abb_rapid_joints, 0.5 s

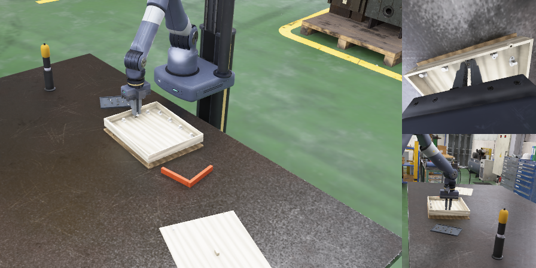R joints -24 41 89 1 50 118, 475 189 55, -1 0 -100, -100 7 1, 10. Torso joints 430. Base. Camera 1515 1593 1062, -60 -59 -54, -73 68 5
MoveAbsJ [-24.3,41.3,88.9,0.5,49.9,118.0], vmax, fine, tool0;
g_MoveTo 9.6;
Set_torso [430.0];
Set_base [0.0,0.0,0.0];

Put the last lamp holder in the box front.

MoveAbsJ [-23.9,42.5,89.2,0.5,48.5,117.7], vmax, fine, tool0;
g_MoveTo 7.4;
Set_base [0.0,-0.1,0.0];
